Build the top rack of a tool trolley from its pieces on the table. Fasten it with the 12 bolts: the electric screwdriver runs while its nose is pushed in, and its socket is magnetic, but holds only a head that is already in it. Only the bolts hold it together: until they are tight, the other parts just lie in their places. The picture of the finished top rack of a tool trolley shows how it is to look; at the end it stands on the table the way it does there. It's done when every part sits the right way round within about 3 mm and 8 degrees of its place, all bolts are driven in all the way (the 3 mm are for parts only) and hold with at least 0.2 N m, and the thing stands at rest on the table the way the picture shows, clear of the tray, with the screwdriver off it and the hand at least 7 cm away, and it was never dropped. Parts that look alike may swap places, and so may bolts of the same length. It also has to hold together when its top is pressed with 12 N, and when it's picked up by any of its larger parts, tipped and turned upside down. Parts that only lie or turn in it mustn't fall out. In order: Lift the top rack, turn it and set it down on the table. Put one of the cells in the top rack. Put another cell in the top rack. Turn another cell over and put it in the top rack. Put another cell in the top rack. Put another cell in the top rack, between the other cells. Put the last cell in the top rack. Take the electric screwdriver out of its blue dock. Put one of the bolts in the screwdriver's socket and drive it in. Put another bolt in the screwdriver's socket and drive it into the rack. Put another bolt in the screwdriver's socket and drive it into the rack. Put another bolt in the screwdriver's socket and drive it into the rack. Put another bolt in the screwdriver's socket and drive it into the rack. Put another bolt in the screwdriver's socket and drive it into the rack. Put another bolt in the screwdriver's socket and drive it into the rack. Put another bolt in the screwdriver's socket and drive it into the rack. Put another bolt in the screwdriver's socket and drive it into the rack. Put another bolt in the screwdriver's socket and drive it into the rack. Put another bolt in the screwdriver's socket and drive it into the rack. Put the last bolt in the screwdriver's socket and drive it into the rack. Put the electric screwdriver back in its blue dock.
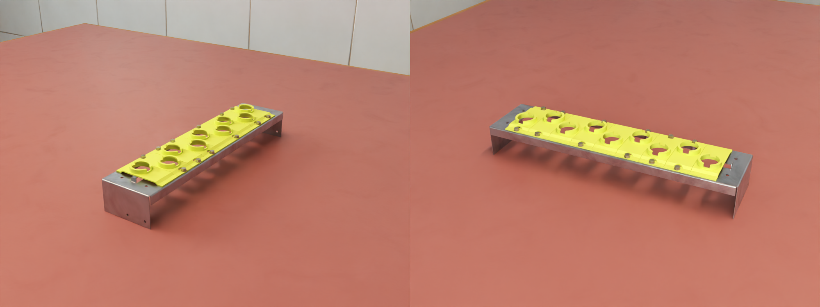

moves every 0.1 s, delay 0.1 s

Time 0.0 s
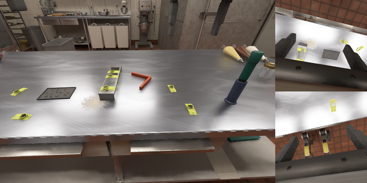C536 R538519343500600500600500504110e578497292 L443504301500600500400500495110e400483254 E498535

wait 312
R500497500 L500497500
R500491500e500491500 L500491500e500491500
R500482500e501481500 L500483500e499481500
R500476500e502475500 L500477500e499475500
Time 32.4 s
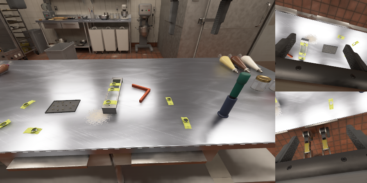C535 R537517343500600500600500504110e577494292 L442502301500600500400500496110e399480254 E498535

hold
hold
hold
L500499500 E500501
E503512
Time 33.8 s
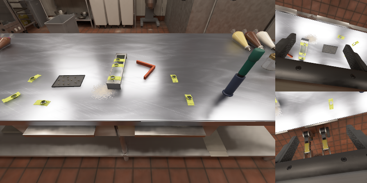C544 R546514343500600500600500500110e583492291 L449499306500600500400500500110e404478260 E500545

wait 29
R499500500 L499500500 B500500503
R496500501500499500500 L497500498500499500500 B500500511
R490500503500498500500 L493500496500498500500 B500500520
R485500504500497500500 L490500494500497500500e494500490 B500500528
R484500505500496500500 L489500493500496500500 B500500536
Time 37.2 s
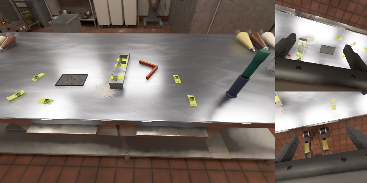C544 R540514345500600500600500504110e577492295 L445499303500600500400500495110e401478255 E500545

R484500505500496500500 L489500492500496500500e494499487 B500500545
R484500504500497500500 L489500492500497500500 B500500552
R485500504500497500500 L490500492500497500500e495500488 B500500558
R487500504501497500500 L492500493500497500500 B500500564
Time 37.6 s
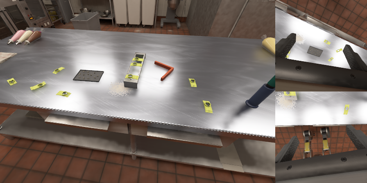C545 R531514345500600500600500509110e570491294 L439499298500600500400500490110e397478250 E500545

R488500503501497500500 L493499494500497500500e497499490 B500500569
R489500502500497500500 L493500495500497500500 B500500573
R491500501500498500500 L494500495500498500500e498500492 B500500576
R492500501 L495500496 B500500578
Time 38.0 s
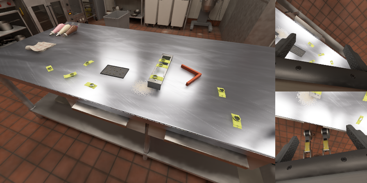C545 R519519350500600500598500518110e557497302 L430504296500600500402500481110e392483240 E500545

R494500501500499500500 L497499497500499500500 B500500579
R496500501 L498499498 B500500580
L499500499 B500500579
B500500577
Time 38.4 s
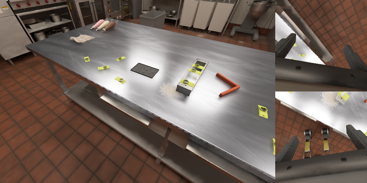C545 R516513349500600500598500519110e554491300 L429498293500600500402500480110e391478238 E500545

R502500500 L502500501 B500500574
R504500499 L503500502 B500500571
R506500499501501500500 L504500503500501500500 B500500566
R508499498501502500500 L505500504500502500500 B500500561
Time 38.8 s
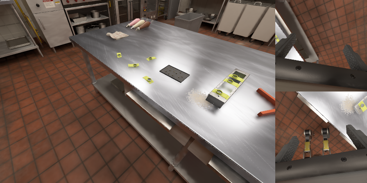C544 R519514350500600500598500519110e558491301 L432498295500600500402500480110e394478241 E500545

R510500498500502500500 L506500505500502501500 B500500555
R512500497500502500500 L507500505500503501500e503500509 B500500548
R514500497500503500500 L508500506500503500500 B500500540
R514500497500504500500 L509500507500503500500e504500512 B500500532
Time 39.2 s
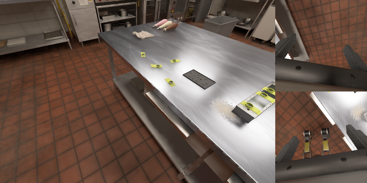C545 R527512350500600500599500513110e566489299 L436496300500600500401500487110e396475249 E500545

R515500496500504500500 L510499508500504500500 B500500523
R516500495500504500500 L511500508500504500500e506500512 B500500514
R517500495499503500500 L512500507500503500500 B501500506
R516500495499503500500 L511500507500503500500 B506500501
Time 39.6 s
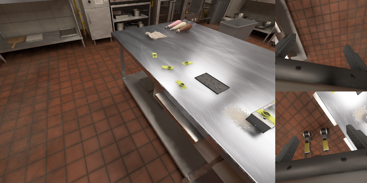C545 R533516348501600500600499504110e572494296 L439501306500600500400500495110e396479259 E500545

R512500497500503500500 L508500506500503500500 B518500500
R507501499 L505501505e502501507 B532500500
R503502502 B544500500
B553500500
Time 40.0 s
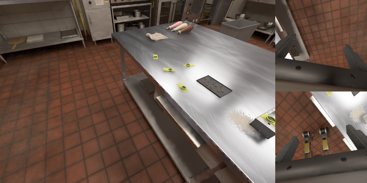C544 R543513345501600501600499499110e580491293 L446498308499600501400499500110e401476263 E500545

B558500501
B560500501
R500500500 L500500501500501500500 B559500500
B554500500
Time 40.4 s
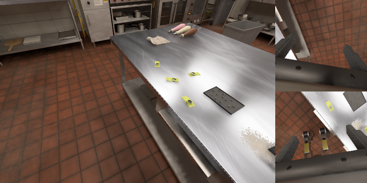C545 R543514347501600500600499500110e580491294 L446498309500600500400500500110e401477264 E500545

B546500500
B536500500
B523500500
B509500500
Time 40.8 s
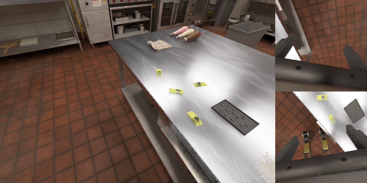C545 R543513346501600500600499500110e580491294 L446498308500600500400500500110e402476263 E500545

R502499497500501500500 L502499498 B501500493
R508499495500503500500 L506499501500502500500 B499500479
R518500494500504501500e517499491 L513500508500504500500 B499500463
R525501492500505501500 L518501511500505500500 B500500450
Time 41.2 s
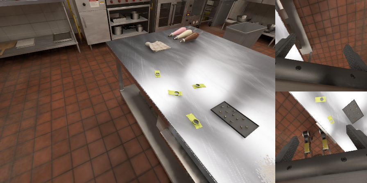C545 R549513342501600500600499497110e586492290 L451498307500600500400500502110e406477262 E500545

R526500489501506500500 L519500509500506500500 B501500440
R521500491500505500500e518499488 L516500508500505500500 B501500434
R515500494500504500500 L512500506500504500500 B500500432
R508499496 L506500503 B500500435
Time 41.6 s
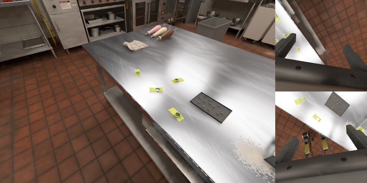C545 R557515335500600500599500488110e592492280 L456499309500600500401500512110e408476266 E500545

R500499498 L500500500 B500500442
R492499503499498500500 L494500498500498500500 B500500452
R485500506499496500500 L489500495500496500500 B500500465
R480500508500495500500 L484500492501495500500 B500500480
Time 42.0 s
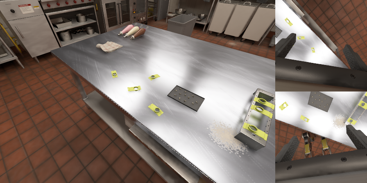C545 R558512337500600500599500487110e592490282 L458497312499600500401499512110e409474269 E500545

R475500510500495500500 L481500490500494500500
R475500510500495499500 L482500490500494499500
R481500508500495499500 L486500492500496499500
R491500504 L493500495500498500500
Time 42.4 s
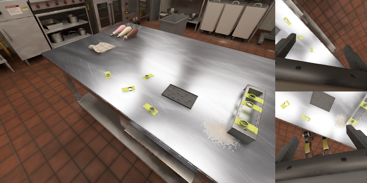C545 R544512339500600500600500497110e581489286 L446497304500600500400500502110e401475260 E500545

R498500501
hold
L500500500
hold
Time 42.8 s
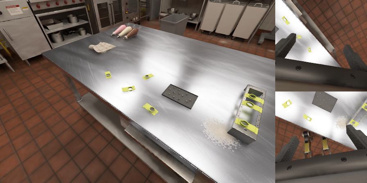C545 R542512340500600500600500499110e578489287 L445497303500600500400500500110e399476259 E500545

hold
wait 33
R501501500500502500496
R504504499500506500500e505497496
R508509498500512500495e510494491
